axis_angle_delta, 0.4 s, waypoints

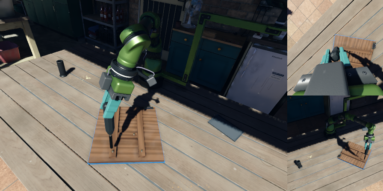R 559 170 259, 31 -20 -93, -53 -85 0, 29. Camera 792 431 593, -67 -40 -62, -57 82 8

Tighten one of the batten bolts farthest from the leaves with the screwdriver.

position: -0.3 0.2 -2.0; gripper: 0.0
